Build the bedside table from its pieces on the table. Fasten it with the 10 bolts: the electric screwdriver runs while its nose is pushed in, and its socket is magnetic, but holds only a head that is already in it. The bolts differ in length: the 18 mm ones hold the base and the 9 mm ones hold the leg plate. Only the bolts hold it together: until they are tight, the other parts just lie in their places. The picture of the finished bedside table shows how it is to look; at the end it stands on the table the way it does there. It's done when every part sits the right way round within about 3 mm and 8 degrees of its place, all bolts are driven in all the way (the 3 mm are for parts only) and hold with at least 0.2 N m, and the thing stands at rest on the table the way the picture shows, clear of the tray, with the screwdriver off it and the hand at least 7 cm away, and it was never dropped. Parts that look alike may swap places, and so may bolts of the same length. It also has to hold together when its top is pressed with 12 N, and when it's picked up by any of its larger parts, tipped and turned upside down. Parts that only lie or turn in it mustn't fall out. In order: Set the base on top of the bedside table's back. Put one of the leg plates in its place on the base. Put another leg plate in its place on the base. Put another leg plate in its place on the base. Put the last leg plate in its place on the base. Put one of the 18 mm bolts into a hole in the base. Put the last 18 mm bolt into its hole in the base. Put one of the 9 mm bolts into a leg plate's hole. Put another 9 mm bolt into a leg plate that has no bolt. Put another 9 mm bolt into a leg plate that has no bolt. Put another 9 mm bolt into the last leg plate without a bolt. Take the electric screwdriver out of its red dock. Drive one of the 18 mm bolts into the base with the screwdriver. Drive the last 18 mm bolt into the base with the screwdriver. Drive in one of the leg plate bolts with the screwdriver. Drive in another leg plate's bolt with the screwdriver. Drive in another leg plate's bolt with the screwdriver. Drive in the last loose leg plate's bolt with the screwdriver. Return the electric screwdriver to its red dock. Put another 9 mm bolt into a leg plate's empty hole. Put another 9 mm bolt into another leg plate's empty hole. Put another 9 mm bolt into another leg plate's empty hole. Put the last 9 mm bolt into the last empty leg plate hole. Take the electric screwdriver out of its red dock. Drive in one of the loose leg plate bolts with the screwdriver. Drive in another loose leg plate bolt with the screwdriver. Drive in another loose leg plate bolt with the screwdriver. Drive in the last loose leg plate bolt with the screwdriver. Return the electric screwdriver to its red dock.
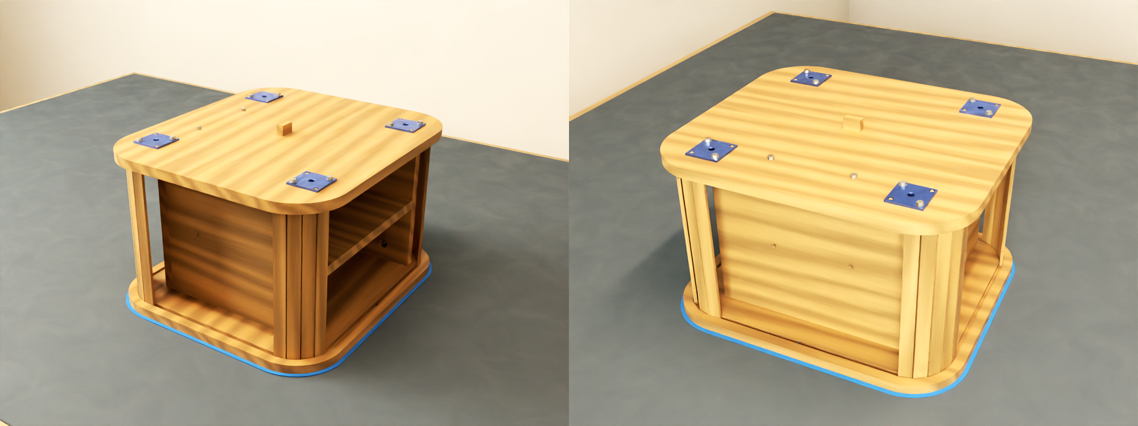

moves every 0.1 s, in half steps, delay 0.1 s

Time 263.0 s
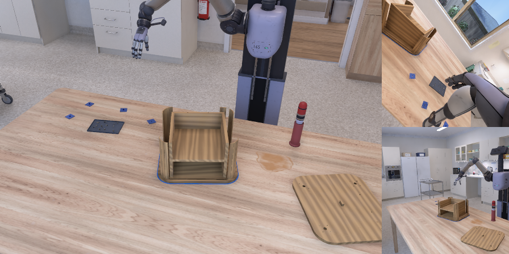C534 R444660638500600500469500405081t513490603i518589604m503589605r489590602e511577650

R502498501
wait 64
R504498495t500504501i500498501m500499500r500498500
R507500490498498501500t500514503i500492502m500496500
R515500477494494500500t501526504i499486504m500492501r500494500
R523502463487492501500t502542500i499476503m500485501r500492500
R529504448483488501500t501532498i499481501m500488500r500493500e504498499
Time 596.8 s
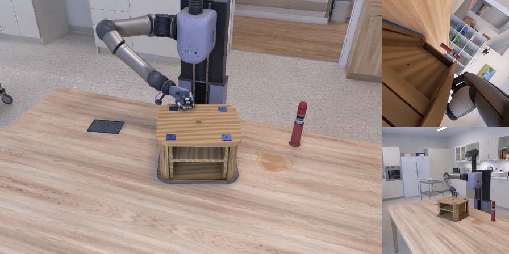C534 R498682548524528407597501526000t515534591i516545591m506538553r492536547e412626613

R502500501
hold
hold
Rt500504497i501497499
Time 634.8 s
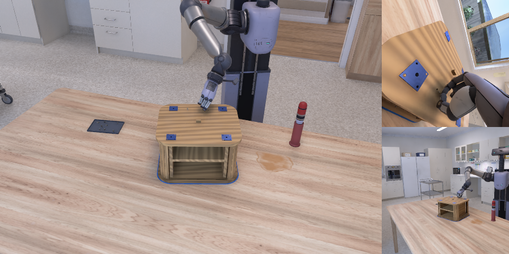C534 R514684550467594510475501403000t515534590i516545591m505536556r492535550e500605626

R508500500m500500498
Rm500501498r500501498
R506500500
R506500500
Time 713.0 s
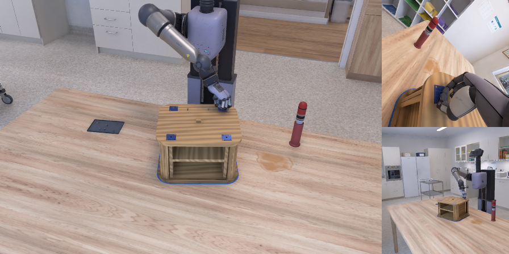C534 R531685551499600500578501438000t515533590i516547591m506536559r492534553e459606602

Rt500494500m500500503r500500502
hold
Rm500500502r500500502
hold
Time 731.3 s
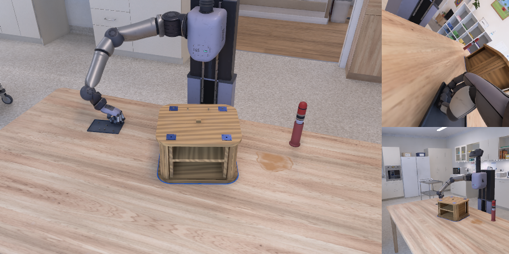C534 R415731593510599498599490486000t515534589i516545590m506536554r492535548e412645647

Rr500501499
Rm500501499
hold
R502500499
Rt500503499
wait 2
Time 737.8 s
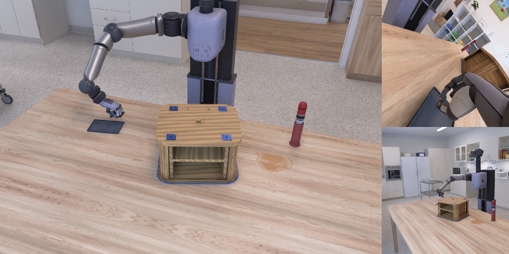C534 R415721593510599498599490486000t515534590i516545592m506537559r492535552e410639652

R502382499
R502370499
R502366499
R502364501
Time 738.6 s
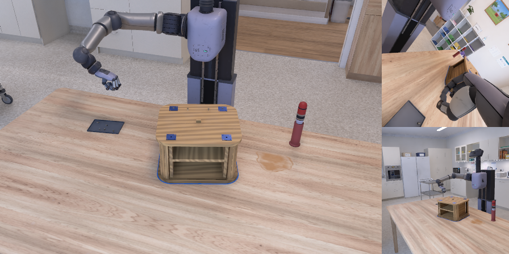C534 R415680592510600498599490486000t515534590i516545592m506537559r492535552e409629663

R501430502
R502456501
hold
hold
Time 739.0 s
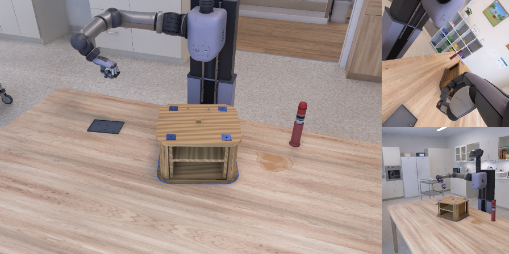C534 R415671593510600498599490486000t515534590i516545592m506537559r492535552e409627664

hold
R502498501
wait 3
B500500505
B501500518
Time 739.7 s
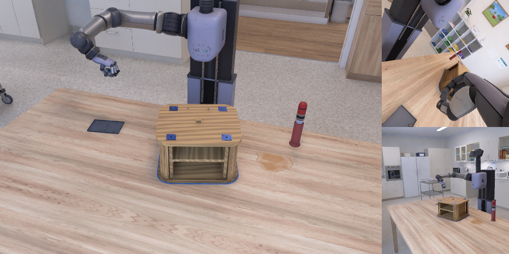C534 R415671593510599498599490486000t515534590i516545592m506537559r492535552e409627663

B502500534
B502499549
B502499560
B503499567
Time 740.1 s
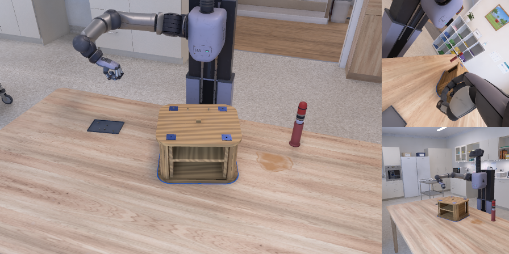C534 R424671580510600499599490498000t515534590i516545592m506537559r492535552e410627648

B503499570
B503499570
B503500565
B503500556
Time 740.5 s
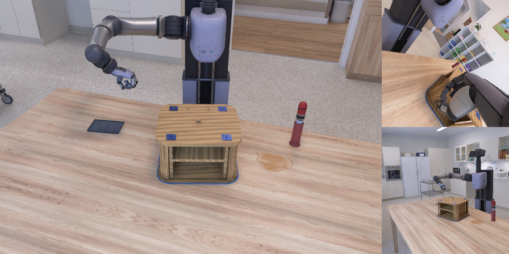C534 R446671559510600502597490520000t515534590i516545592m506537559r492535552e416627624

B502499543
B501499528
B500500512
hold
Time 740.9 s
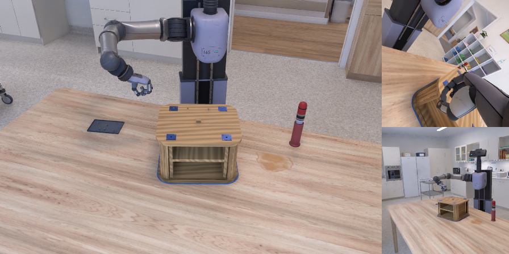C534 R456671552510600503595490529000t515534590i516545592m506537559r492535552e420627614

hold
hold
hold
hold
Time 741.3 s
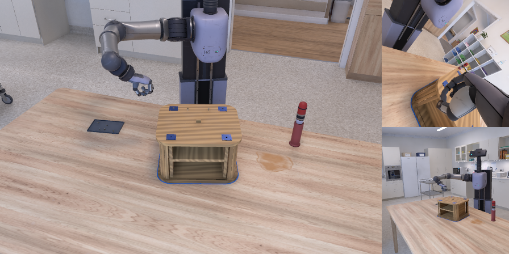C534 R456671552510600503595490529000t515534590i516545592m506537559r492535552e420627614

hold
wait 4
Rt501501499
hold
hold
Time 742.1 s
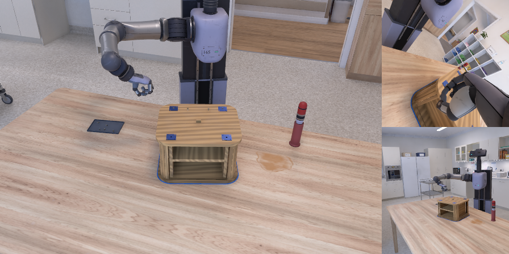C534 R456671552510600503595490529000t515534590i516545592m506537559r492535552e420627614

hold
hold
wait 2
R502498499500502500500
R505500489500506500500
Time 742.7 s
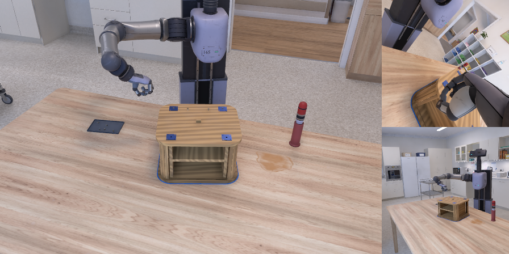C534 R456671552510599503595490529000t515534590i516545592m506537559r492535552e420627614

R511502476499512502500
R522508452501524502500t500501500
R532512430501534504500
R542516410500546506500
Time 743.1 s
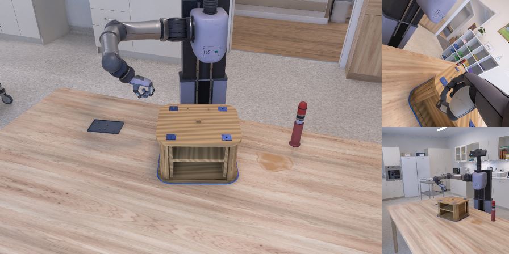C534 R458672546509600502598491519000t515534590i516545592m506537559r492535552e422626611

R548518397500552506500i500499499
R550520389500556506500
R548522387500558506500
R549524385500560506500
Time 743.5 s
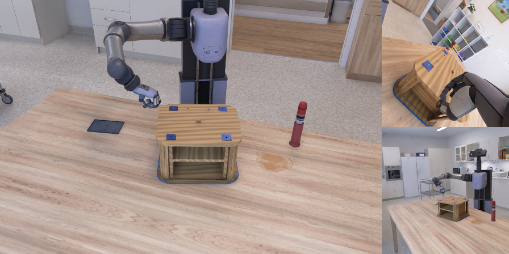C534 R465675529506600501599494490000t515534590i516545591m506537559r492535552e429623601

R549524385498560508500
R549522383498560508500
R551522385498558506500
R547520393498554506500
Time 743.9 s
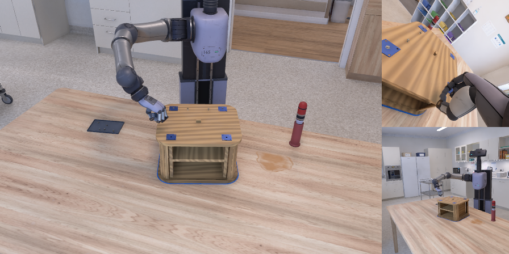C534 R472679511502600501591498459000t515534590i516544591m506537559r492535552e439622590

R543518406498548506500
R532512430499536504500
R524506453499526504500
hold
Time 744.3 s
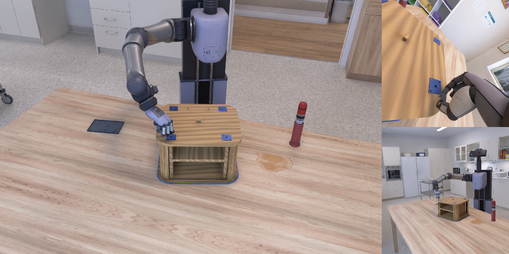C534 R478682498500600501579501439000t515534590i516544591m506537559r492535552e449624583

hold
R503498497t499502499
hold
Ri500499500
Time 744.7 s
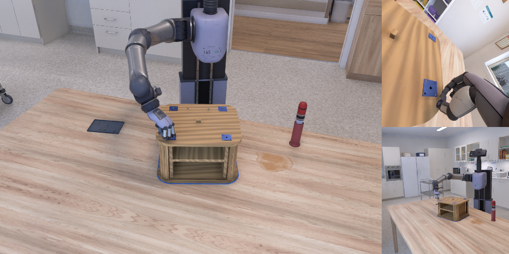C534 R478682497499600500578501438000t515534590i516545591m506537559r492535552e451624582

hold
hold
hold
hold
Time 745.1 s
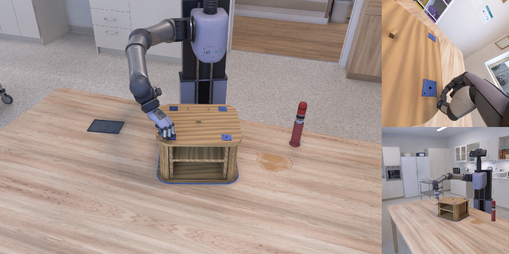C534 R478682497499600500578501438000t514534590i516545592m506537559r492535552e451624582

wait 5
R503498505
R504500507
R507502510e486504506
R514504518
R518506526
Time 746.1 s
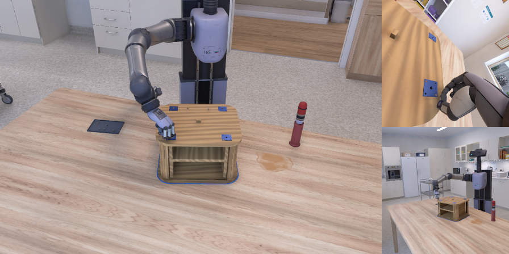C534 R479682498499600500578501438000t514534590i516545592m506537559r492535552e449624583

R520508526499500498500
R518508524
R512508516
R507508510500500500500
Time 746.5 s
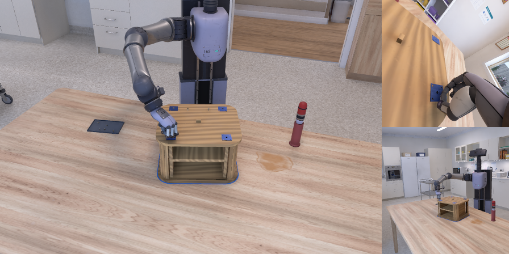C534 R481684501500600500578500438000t514534590i516545592m506537559r492535552e446623585

hold
Rt501501499
R501500502
hold
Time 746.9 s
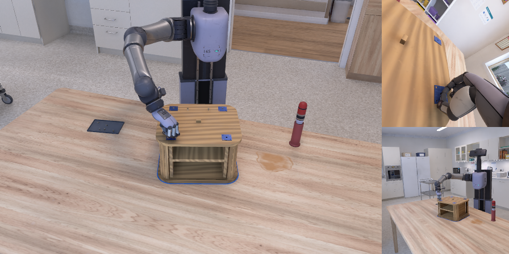C534 R482685502500600500578500438000t515534590i516545592m506537559r492535552e446623585

hold
hold
hold
hold
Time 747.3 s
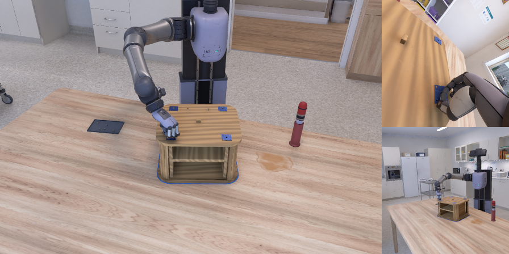C534 R482685502500600500578500438000t515534590i516545592m506537559r492535552e446623585

R504498501t500501500
hold
R504498499
R504496501
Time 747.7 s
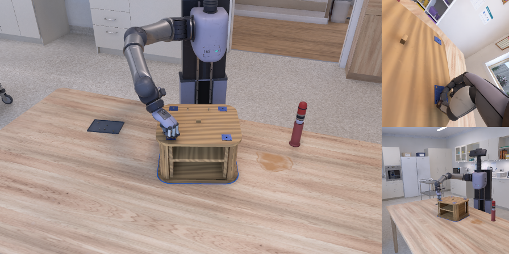C534 R482685502500600500578500438000t515534590i516544592m506537559r492535552e446623585

hold
hold
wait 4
Rt500499500i500501500
Rt500498500i500502500
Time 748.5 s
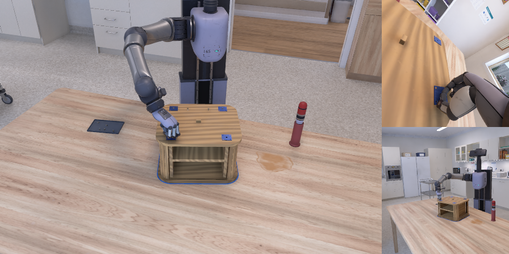C534 R482685502500600500578500438000t515534590i516545592m506537559r492535552e446623585

Rt500496500i500504500
Rt500494500i499507500m500500501r500500501
Rm500500502r500499502
Rt500496500m500500503r500499503
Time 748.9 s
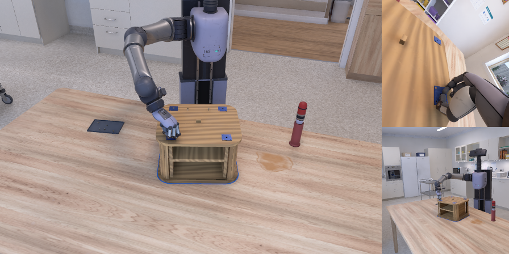C534 R482685502500600500578500438001t515530590i515550592m506537560r492535552e446623585

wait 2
Rr500500501
hold
Rt500499500i500501500
R502494501m499500500
R502490501t500498500i500502500
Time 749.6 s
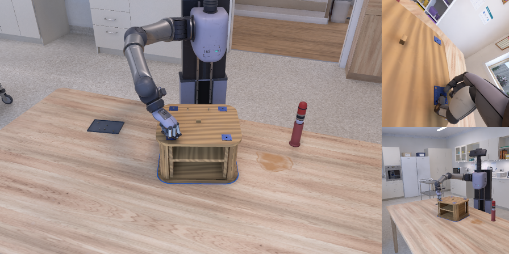C534 R482685502500600500578500438006t515526590i515553592m506537562r492534555e446623585

R496484501496500505500
R487482501492500512500t500497501i500502500
R477484500488500520500
R471488500487500525500
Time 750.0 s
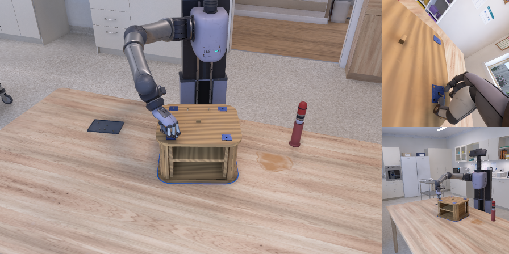C534 R480682501493600496578503438010t515523591i515555592m505537562r492534555e446621585

R473492501487500523500t500499500
R479494500491500518500i500501500
R487496501
hold
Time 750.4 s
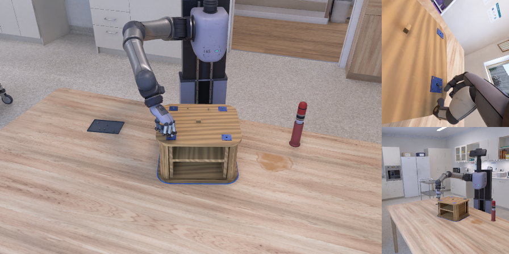C534 R476682501484598491578507437011t515523591i515556592m505537562r492534555e445618587

hold
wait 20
R501498502500498500500
R503500503499496502500
R503502503499494502500
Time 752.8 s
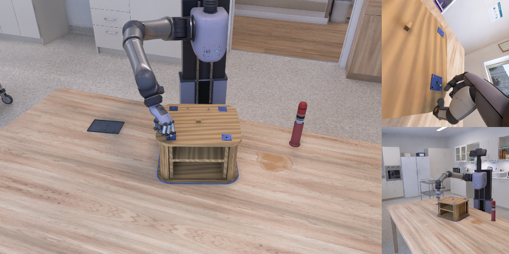C534 R476682501484598491578507438011t515523591i515556592m505537562r492534555e445618587

R506506502499492502500
R506508502500490500500
R506506500500490500500
R506504502498492499500
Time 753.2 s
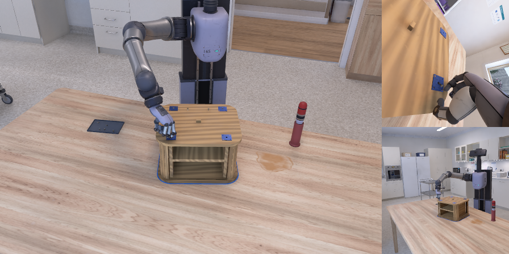C534 R476683501484598490581508441011t515523591i515556592m505537562r492534555e445619586

hold
R505500505
R505498505500498500500
R507496506
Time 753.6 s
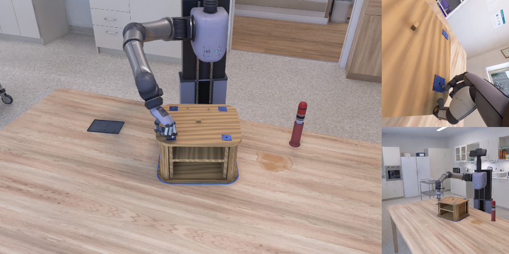C534 R477684501484598489582507444011t515523591i515556592m505537562r492534555e445619586

R506496508
hold
R504498507
R504498507
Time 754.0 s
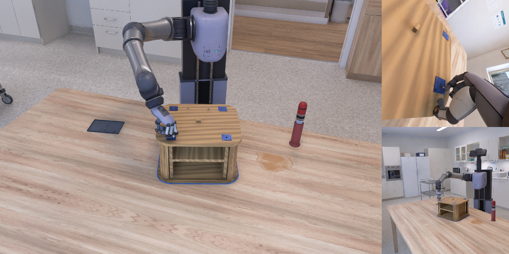C534 R477683502484598489583507444011t515523591i515556592m505537562r492534555e445619587

R506498508
R506498508
R506498508
R506498510
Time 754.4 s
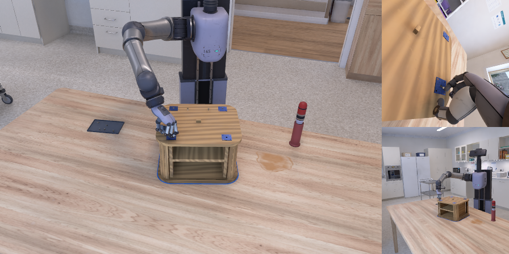C534 R478683502484598489583507444011t515523591i515556592m505537562r492534555e444618587

R507498510
R507498510
R507500510
R506496508
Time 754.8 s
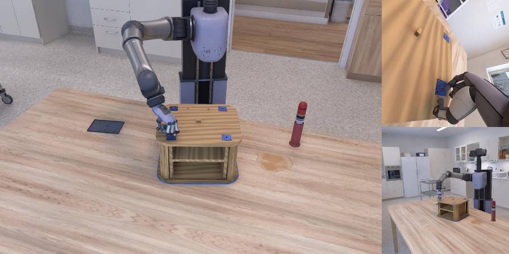C534 R479683503484598489583507444011t515523591i515556592m505537562r492534555e444618588

R506498508
R505496505
R503494503
R500490500
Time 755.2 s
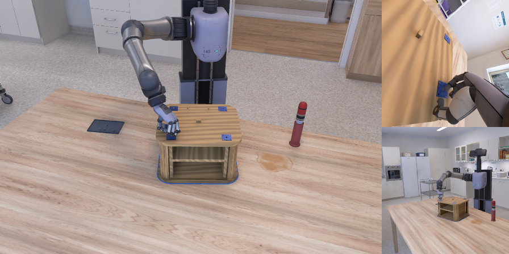C534 R479683504484598489583507444011t515523591i515556592m505537562r492534555e443617588

R495490495
R491488487
R487490480
R488492478
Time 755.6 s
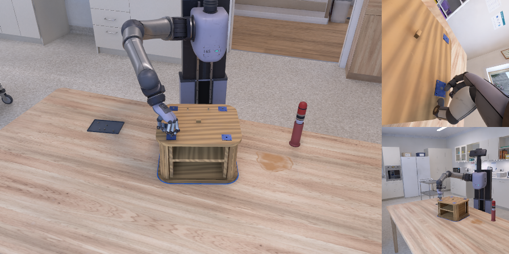C534 R478682503484598489583507444011t515523591i515556592m505537562r492534555e444618587

R489494480
hold
hold
hold
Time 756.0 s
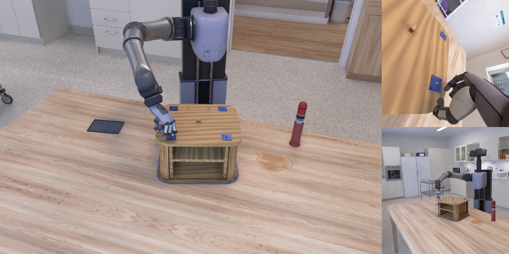C534 R476681500484598489583507444011t515523591i515556592m505537562r492534555e446619586

hold
R502498501
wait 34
R498498506t500501500i500499500
R490496514500496500500
R475496530502492501500t500502499
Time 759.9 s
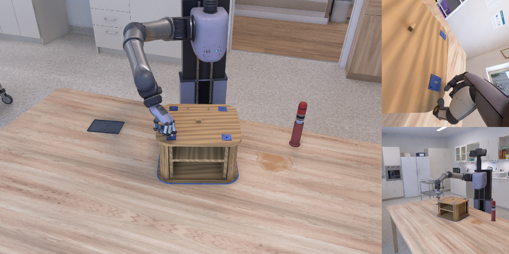C534 R476681500484598489583507444010t515523591i515555592m505537562r492534555e445619586

R456496552504484501500t500505498i500495498m500500499r500500499
R436498573504478501500t500510496i501491496m501500497r500500497
R419498589506472500500t502516493i503485492
R410500599506468500500t502514493i503487493m500500497
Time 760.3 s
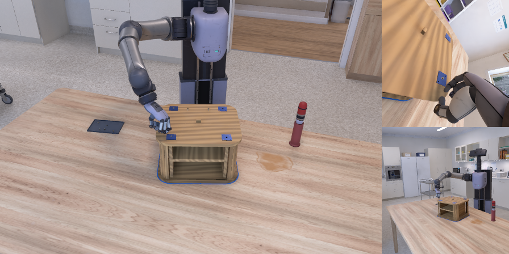C534 R467681509485598490588509453000t515532587i516547588m505537560r492534553e436619593

R405500602508466500500t502513494i502489494m500500497r500500498
R402500605508466500500t501508497i500493498r500500498e432528581
R402500605508466500500t499493504i498506505m500500502r500500503
R403498608508466500500i498506504m500500505
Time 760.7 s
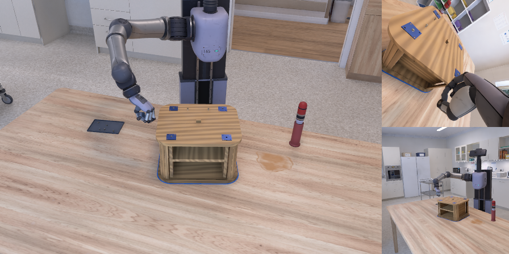C534 R453681523486599490594510468000t516536588i518544588m505537557r492534551e425622606

R406498607508464500500i497507503
R406500605508464500500
R407506603508464500500
R407522601508466500500
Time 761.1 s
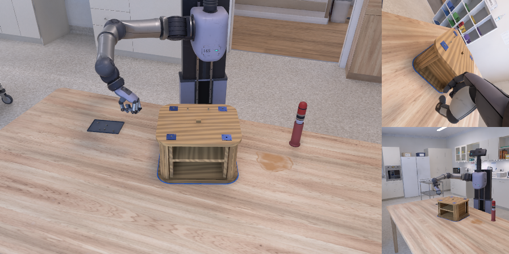C534 R438681539488599492599511487003t514529590i515551592m505537562r492534555e418627618

R413548594508470502500
R422574586508472502500
R433594577506476502500
R438604572506476502500
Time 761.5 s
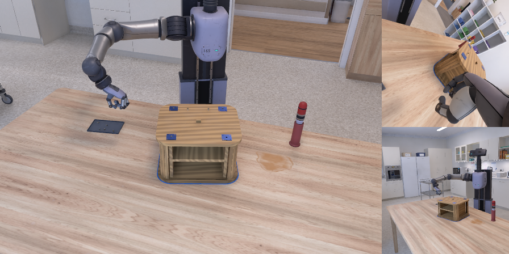C534 R424689554489599493599511504003t514528591i515551592m505537562r492534555e416632626

R439608568506478502500
R438610566506478502500
R438610566506478502500
R440606566504478501500
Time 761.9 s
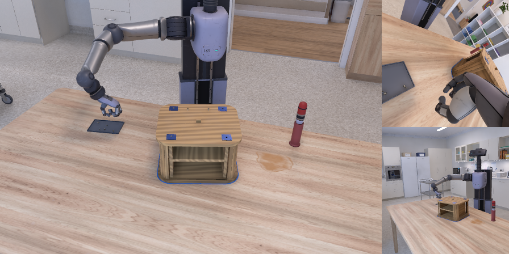C534 R414706564490599495598511516003t514528591i515551592m505537562r492534555e416634625

R445600563504480501500
R451586557504482501500
R463566544502486501500
R473542530
